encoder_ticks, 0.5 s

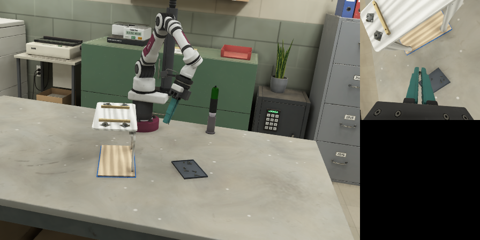R joints -37 32 86 -43 75 -48, 405 205 194, 21 -28 -94, -93 23 -28, 6. Camera 1778 473 669, -94 -15 -32, -19 98 9
1622,2416,3025,1554,2904,1507,6

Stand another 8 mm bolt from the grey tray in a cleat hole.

1658,2407,3031,1311,3130,1374,0
